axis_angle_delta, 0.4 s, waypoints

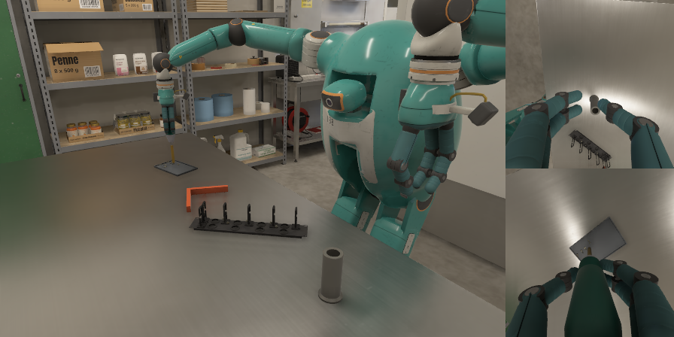R 460 -573 913, 1 0 -100, 30 95 0, 26, tips 0 -22 145, 12 21 146, -12 20 146. L 425 433 1041, 0 0 -100, 100 0 0, 22, tips 0 20 145, 12 -19 147, -12 -18 146. Base. Camera 883 732 1259, -48 -80 -36, -85 52 -2

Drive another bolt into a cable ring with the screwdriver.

right position: -1.4 0.4 -0.2; rotation: 0.90 -0.44 -0.02 0.6; gripper: 1.1; thumb: 0.0 2.8 -1.3; index: 0.0 -2.3 -0.9; middle: 0.0 -2.0 -0.8
left position: 0.0 0.0 0.0; gripper: 2.2; thumb: 0.0 -0.1 0.0; index: 0.0 0.0 0.0; middle: 0.0 0.0 0.0
base: 0.0 0.0 0.0
